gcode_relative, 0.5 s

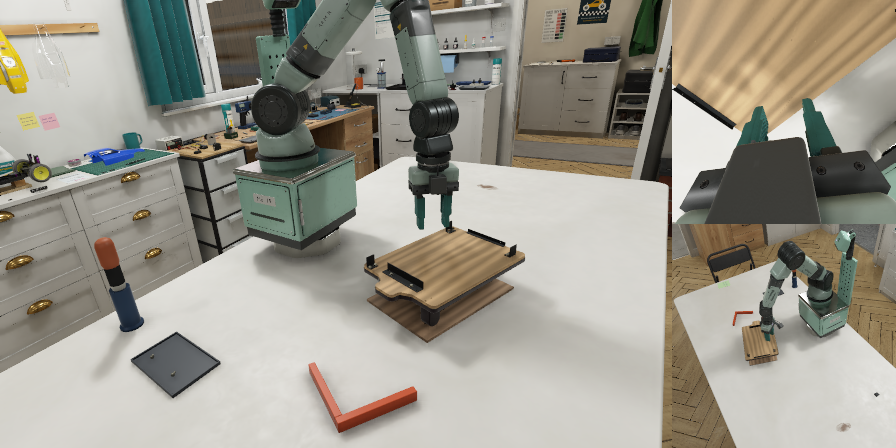R 380 2 139, 1 -1 -100, -78 -63 -1, 44. Camera 717 -763 517, -57 71 -41, 80 59 -8

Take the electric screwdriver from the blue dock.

G91 G1 X-47.3 Y-101.5 Z17.4 A-0.1 B0.0 C-8.6 S69.6
